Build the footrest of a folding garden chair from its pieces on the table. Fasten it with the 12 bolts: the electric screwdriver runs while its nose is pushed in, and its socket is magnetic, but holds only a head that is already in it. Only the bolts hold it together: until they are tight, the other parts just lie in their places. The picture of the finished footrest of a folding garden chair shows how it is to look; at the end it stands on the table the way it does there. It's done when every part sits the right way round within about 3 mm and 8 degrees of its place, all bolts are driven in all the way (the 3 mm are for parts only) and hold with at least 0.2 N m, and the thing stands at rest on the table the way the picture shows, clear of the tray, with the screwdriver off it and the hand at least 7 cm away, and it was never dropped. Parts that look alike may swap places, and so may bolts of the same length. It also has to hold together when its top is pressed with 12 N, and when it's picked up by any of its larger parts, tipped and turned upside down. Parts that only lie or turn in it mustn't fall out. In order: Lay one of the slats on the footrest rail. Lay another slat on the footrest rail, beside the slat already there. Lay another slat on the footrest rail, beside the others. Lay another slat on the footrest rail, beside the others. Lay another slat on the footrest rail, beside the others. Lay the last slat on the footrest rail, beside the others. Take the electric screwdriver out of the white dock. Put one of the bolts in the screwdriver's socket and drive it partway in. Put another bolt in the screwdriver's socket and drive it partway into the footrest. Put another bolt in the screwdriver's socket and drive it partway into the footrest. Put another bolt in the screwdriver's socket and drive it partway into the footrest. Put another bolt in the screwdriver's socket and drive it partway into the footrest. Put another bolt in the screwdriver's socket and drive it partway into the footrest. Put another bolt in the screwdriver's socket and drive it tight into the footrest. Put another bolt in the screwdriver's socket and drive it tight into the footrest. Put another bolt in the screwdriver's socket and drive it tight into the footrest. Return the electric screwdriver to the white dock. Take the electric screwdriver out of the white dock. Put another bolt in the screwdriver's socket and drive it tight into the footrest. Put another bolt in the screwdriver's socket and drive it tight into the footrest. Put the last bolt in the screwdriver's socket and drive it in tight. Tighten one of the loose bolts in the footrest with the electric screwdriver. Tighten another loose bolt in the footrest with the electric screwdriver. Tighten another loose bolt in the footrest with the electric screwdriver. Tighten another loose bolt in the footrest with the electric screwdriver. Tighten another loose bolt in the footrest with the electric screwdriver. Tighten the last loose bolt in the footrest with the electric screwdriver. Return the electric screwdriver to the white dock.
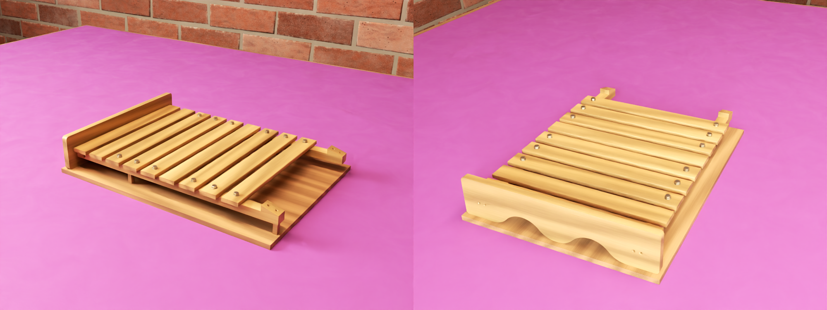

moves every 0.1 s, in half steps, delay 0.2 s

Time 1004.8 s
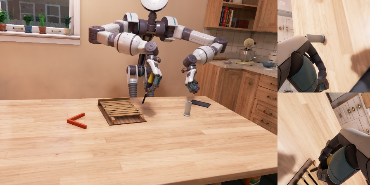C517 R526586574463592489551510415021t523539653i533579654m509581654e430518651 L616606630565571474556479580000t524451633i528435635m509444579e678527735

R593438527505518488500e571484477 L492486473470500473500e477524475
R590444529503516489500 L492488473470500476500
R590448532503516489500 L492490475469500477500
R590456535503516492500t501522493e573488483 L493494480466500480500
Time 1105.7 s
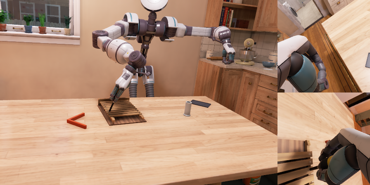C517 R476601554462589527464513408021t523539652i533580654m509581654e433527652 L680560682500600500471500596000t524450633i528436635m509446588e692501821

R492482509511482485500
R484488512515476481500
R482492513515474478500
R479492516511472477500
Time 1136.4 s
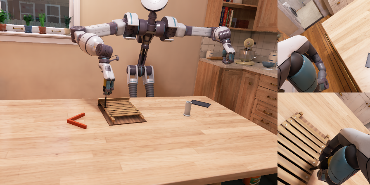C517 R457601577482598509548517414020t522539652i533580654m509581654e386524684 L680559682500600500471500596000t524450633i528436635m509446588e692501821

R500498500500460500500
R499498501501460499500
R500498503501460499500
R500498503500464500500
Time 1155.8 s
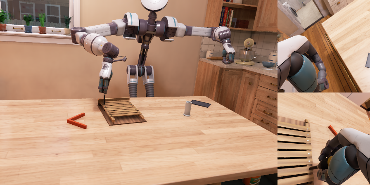C517 R455600583492598519482517403020t522540652i533580654m509580654e386525684 L680559683500600500471500596000t524450633i528436635m509446588e692501821

R498496504500462500500
R500496500500460500500
R500496497500460500500
R502496496500460500500
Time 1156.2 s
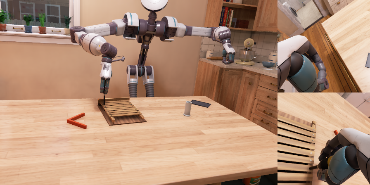C517 R454601584487598517504517402020t522540652i533581654m509580654e384524687 L680559682500600500471500596000t524450633i528436635m509446588e692501821

R501496499500460500500
R503496500500460500500e493488507
R500496500499460499500
R497496500500460497500
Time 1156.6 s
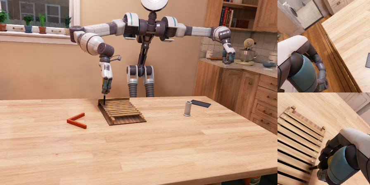C517 R454601584483598513531518407020t522540652i533580654m509580654e382523688 L680559682500600500471500596000t524450633i528436635m509446588e692501821

R496498501500462497500
R500496503500462500500
R500498503500460500500
R501498501500460500500
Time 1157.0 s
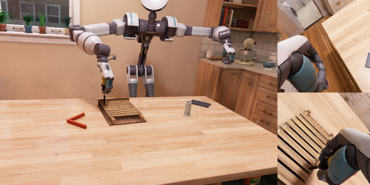C517 R454601583480598507555517419020t522540652i533580654m509580654e381522689 L680559682500600500471500596000t524450633i528436635m509446588e692501821

R499498501501460499500
R500498500501462499500
R500500500501470499500
R500500500500484500500
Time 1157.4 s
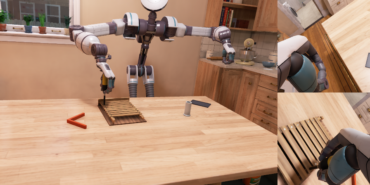C517 R454601584479598502576517437020t522540652i533580654m509580654e382523689 L680559682500600500471500596000t524450633i528436635m509446588e692501821

hold
hold
hold
hold
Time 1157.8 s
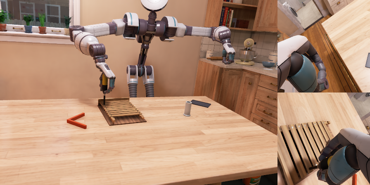C517 R454601583479598499582517446020t522540652i533580654m509580654e382523689 L680559683500600500471500596000t524450633i528436635m509446588e692501821

hold
hold
hold
hold
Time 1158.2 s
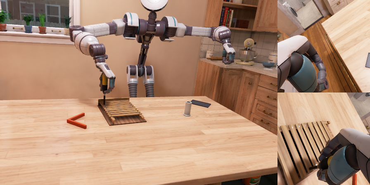C517 R454601583479598499582517446020t522540652i533580654m509580654e382523689 L680559682500600500471500596000t524450633i528436635m509446588e692501821

hold
hold
hold
hold
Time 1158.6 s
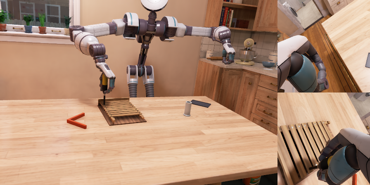C517 R454601583479598499582517446020t522540652i533580654m509580654e382523689 L680559683500600500471500596000t524450633i528436635m509446588e692501821

hold
hold
hold
R501504499
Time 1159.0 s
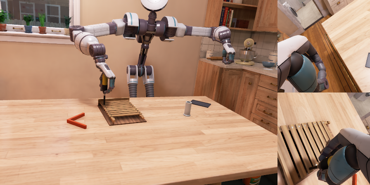C517 R454601583479598499582517446020t522540652i533580654m509580654e382523689 L680559682500600500471500596000t524450633i528436635m509446588e692501821

R501506499
R500508500
R500510500
R499510501
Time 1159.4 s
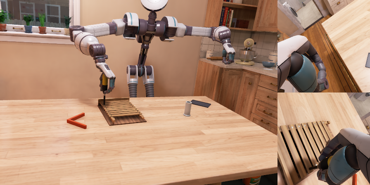C517 R454601583479598499582517445020t522539652i533580654m509580654e382523688 L680559683500600500471500596000t524450633i528436635m509446588e692501821

hold
R499508501
hold
R500508500
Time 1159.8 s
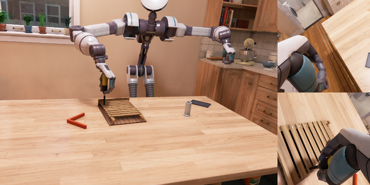C517 R454601583479598499582517445020t522540652i533580654m509580654e382523689 L680559683500600500471500596000t524450633i528436635m509446588e692501821

hold
R500508500
hold
hold
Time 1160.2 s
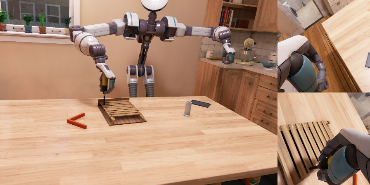C517 R454602583479598499582517445020t522539652i533580654m509580654e382523689 L680559683500600500471500596000t524450633i528436635m509446588e692501821

R500508500
hold
Rm500489496
R500508500
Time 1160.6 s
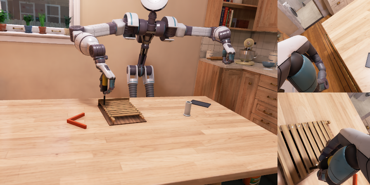C517 R454602583479598499582517445020t522539652i533580654m509580654e382523688 L680559683500600500471500596000t524450633i528436635m509446588e692501821

hold
hold
hold
R500508500
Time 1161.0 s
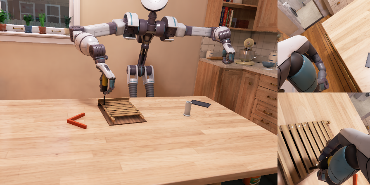C517 R454602583479598499582517445020t522539652i533580654m509580654e382523688 L680559683500600500471500596000t524450633i528436635m509446588e692501821

R500510500
hold
hold
hold
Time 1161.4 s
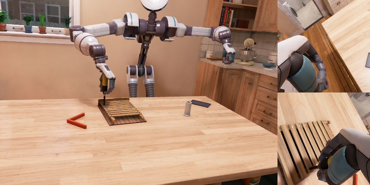C517 R454602583479598499582517445020t522539652i533580654m509580654e382524688 L680559683500600500471500596000t524450633i528436635m509446588e692501821

hold
Rt504522493
Rt511523493i498492497
hold
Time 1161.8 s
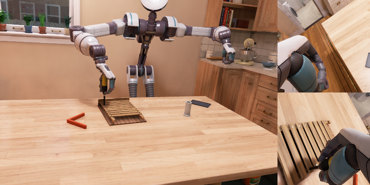C517 R454602583479598499582517446020t514539652i533577654m510580654e382524688 L680559683500600500471500596000t524450633i528436635m509446588e692501821

hold
hold
hold
hold
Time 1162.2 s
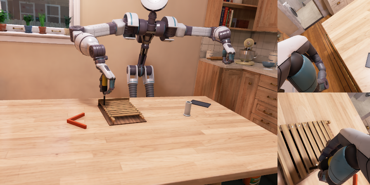C517 R454602583479598499582517446020t519539652i533579654m509580654e382524688 L680559683500600500471500596000t524450633i528436635m509446588e692501821

Rt507523493
hold
Rt508523493
hold
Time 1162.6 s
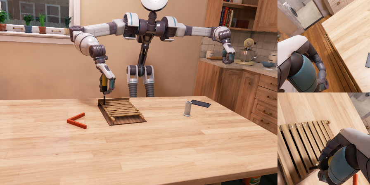C517 R454602583479598499582517445020t519539652i533579654m509580654e382524688 L680559683500600500471500596000t524450633i528436635m509446588e692501821

R501504501
R501500501e500494497
R500498500
R500496500
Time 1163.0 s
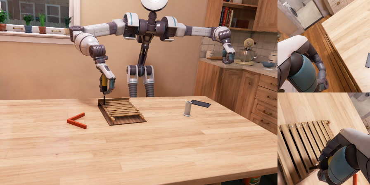C517 R454602583479598499582517445020t520539653i533580654m509580654e382523688 L680559683500600500471500596000t524450633i528436635m509446588e692501821

hold
Ri498489497
R501498501
hold
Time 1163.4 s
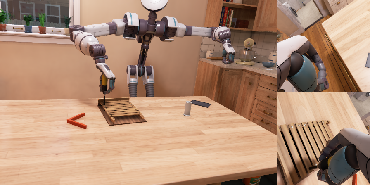C517 R454601583479598499582518446020t521539653i533580654m509580654e382523688 L680559682500600500471500596000t524450633i528436635m509446588e692501821

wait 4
Rt507523492
hold
hold
hold
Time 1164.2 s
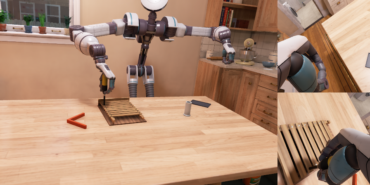C517 R454601583479598499582518446021t521539653i533580654m509580654e382522688 L680559682500600500471500596000t524450633i528436635m509446588e692501821

hold
hold
hold
hold
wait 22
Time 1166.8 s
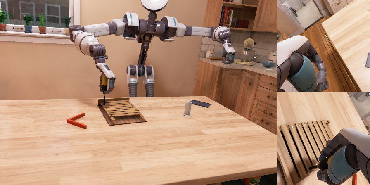C517 R454601583478598499582518445020t522539653i533580654m509580654e382522688 L680559682500600500471500596000t524450633i528436635m509446588e692501821

hold
hold
hold
hold
hold
hold
hold
Rm499489495
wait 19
Rt506522493
hold
hold
hold
hold
hold
hold
hold
hold
hold
hold
hold
Rt505522493
hold
hold
hold
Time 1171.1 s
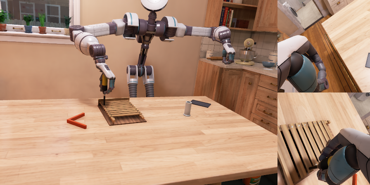C517 R454601583479598499582518446020t522539653i533581654m509580654e382522688 L680559682500600500471500596000t524450633i528436635m509446588e692501821

hold
Ri499489497
Rm500490496
hold
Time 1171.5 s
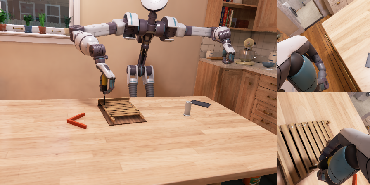C517 R454601583479598499582518445020t522539653i533581654m509580654e382522688 L680559682500600500471500596000t524450633i528436635m509446588e692501821

hold
hold
hold
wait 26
R503498503499500501500
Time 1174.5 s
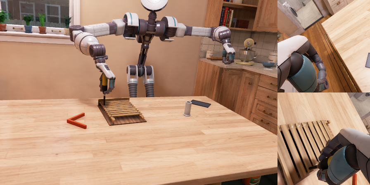C517 R454601583478598499582518445020t522539653i533580654m509580654e382522688 L680559682500600500471500596000t524450633i528436635m509446588e692501821

R506500510493500504500
R510500520485500508500
R513500526478500511500
R515502529475500514500
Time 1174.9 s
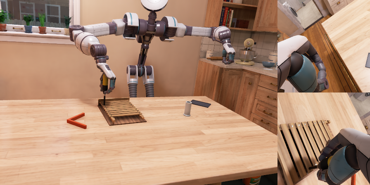C517 R455601585475597494581517444020t522539653i533580654m509580654e381522690 L680559682500600500471500596000t524450633i528436635m509446588e692501821

R515504529475500514500
R515506526478500514500
R517506525478500514500
R513506521481500512500i498488496
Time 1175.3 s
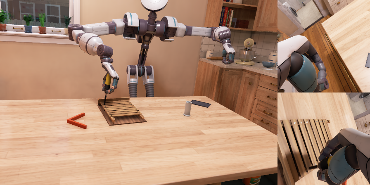C517 R457602589465591478579516441020t522540653i533581654m509580654e378521694 L680559682500600500471500596000t524450633i528436635m509446588e692501821

R509504513
R505498509496500504500
R504492507
R504482507501500499500
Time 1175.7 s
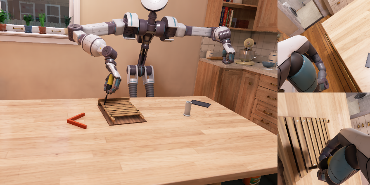C517 R459603591460586469578515440020t522539653i533581654m509580654e377522695 L680559682500600500471500596000t524450633i528436635m509446588e692501821

R502470506503500497500
R510464505503500497500
R525462501
R548458500501500499500
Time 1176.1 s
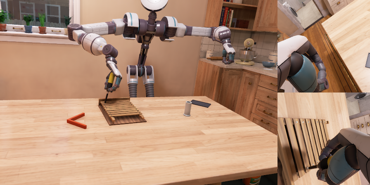C517 R460598593460587470579515440020t523540653i533581654m509580654e376521696 L680559683500600500471500596000t524450633i528436635m509446588e692501821

R572456497500500497500e528504462
R591460497502502496500
R601466496502502496500
R605468498500502494500
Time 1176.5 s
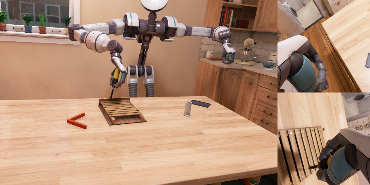C517 R472591592462588471579514440020t523540653i533581654m509580654e381522689 L680560683500600500471500596000t524450633i528436635m509446588e692502821

R605476500500502494500
R605478503503502495500e563518444
R605480500t503522493
R608478498502502496500
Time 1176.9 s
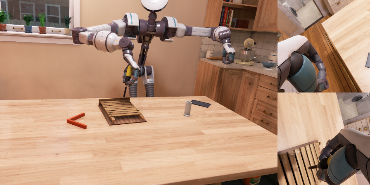C517 R494586592465590473578512439020t523540653i533581654m509580654e393527678 L680559682500600500471500596000t524450633i528436635m509446588e692501821

R610486501503502495500
R610482501503502495500e578514447
R606480502503502495500
R603480502506502495500
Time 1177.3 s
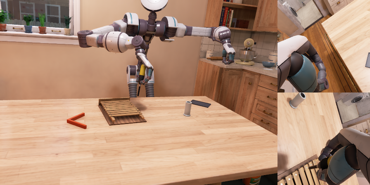C517 R516583591467591475578511438020t523540653i533581654m509580654e408530666 L680560682500600500471500596000t524450633i528436635m509446588e692501821

R603482502506500495500t502521493
R603484499506500495500e586506461
R606486499506502495500
R608484498506502495500
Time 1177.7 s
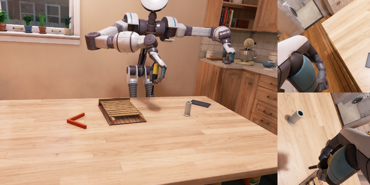C517 R537579591470593479578511438020t523540653i533581654m509580654e425533657 L680559682500600500471500596000t524450633i528436635m509446588e692501821

R608488501507502493500e594502467
R606488499507502493500
R606490499509502495500
R606494496510500494500
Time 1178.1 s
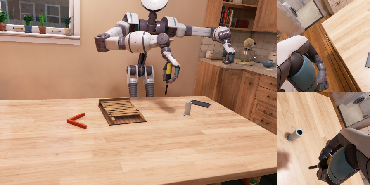C517 R558577590473595485577512437020t523540653i533581654m509580654e444533650 L680560682500600500471500596000t524450633i528436635m509446588e692501821

R605498495513500494500e601498485
R599506495514500495500
R594512497514500495500
R575520497512500495500
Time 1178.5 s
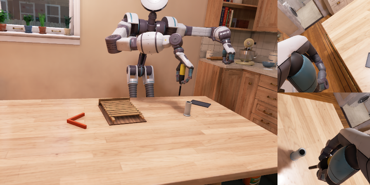C517 R580577589476597495577515438020t523540653i533581654m509580654e465533646 L680559682500600500471500596000t524450633i528436635m509446588e692501821

R548522500
R523518501
R507510502499500499500t502521493
hold
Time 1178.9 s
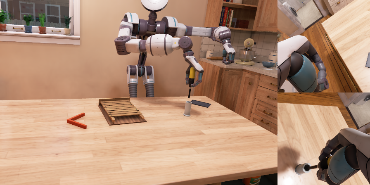C517 R591582589478598500577518439020t523540653i533581654m509580654e476535646 L680560682500600500471500596000t524450633i528436635m509446588e692501821

hold
hold
hold
Rt501521493
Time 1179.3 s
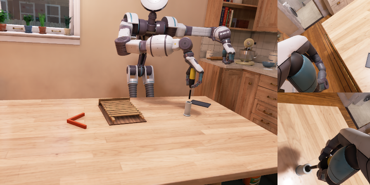C517 R591582589478598500577517439020t523540653i533581654m509580654e477536647 L680559682500600500471500596000t524450633i528436635m509446588e692501821

hold
hold
hold
hold
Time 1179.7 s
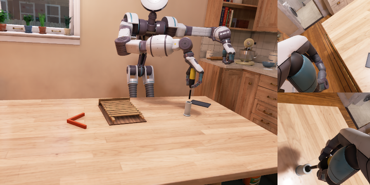C517 R591582589478598500577517439020t522540653i533581654m509580654e476536647 L680559682500600500471500596000t524450633i528436635m509446588e692501821

hold
Ri498488497
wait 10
R500502500
R499510499
R499518499503500500500
R500524500
R503524500e501506501
R501524499
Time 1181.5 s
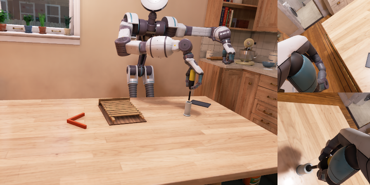C517 R591586589478598501577518439020t522540653i533581654m509580654e477537647 L680559682500600500471500596000t524450633i528436635m509446588e692501821

R500520497
R499518499
R499512501
hold
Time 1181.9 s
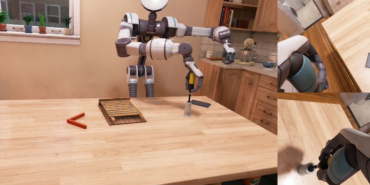C517 R591591589478598501577518439020t522540653i533581654m509580654e477539647 L680559682500600500471500596000t524450633i528436635m509446588e692501821

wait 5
R500498500t501521493
R500508500
R500520500
R501538501
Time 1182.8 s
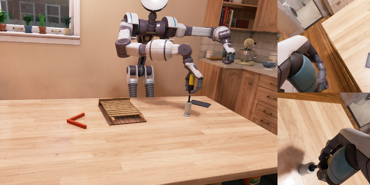C517 R591591589478598501577518439020t522540653i533581654m509580654e477539648 L680559682500600500471500596000t524450633i528436635m509446588e692501821

R500548500
R500548500
R500540500
R501528501e501508504
